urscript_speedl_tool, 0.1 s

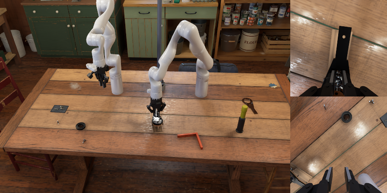R -317 1009 1487, 0 100 0, -69 0 72, 26. L 28 1209 1405, -1 100 -3, 97 2 24, 15. Camera 2060, -2 60 80, 100 4 0

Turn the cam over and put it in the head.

speedl(in_tool([0.000, 0.000, 0.000, 0.00, 0.00, 0.00]), a=5) # right
rq_move(177) # right
speedl(in_tool([0.000, 0.000, 0.000, 0.00, 0.00, 0.00]), a=5) # left
rq_move(169) # left
